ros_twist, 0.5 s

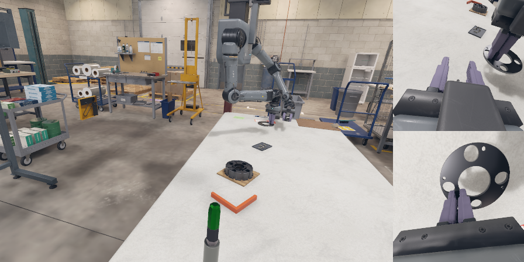R 309 42 89, 0 0 -100, -98 22 0, 7. L 409 129 106, 1 -96 -28, -100 -1 0, 37. Base. Camera 443 -1577 549, -39 85 -34, 90 43 4

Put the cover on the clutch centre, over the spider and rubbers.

right_twist: {linear: {x: 0.000, y: -0.010, z: 0.001}, angular: {x: 0.00, y: 0.00, z: 0.00}}
right_gripper: {position: 0.000}
left_twist: {linear: {x: 0.000, y: 0.000, z: 0.000}, angular: {x: 0.00, y: 0.00, z: 0.00}}
left_gripper: {position: 0.037}
cmd_vel: {linear: {x: 0.000, y: 0.000}, angular: {z: 0.000}}
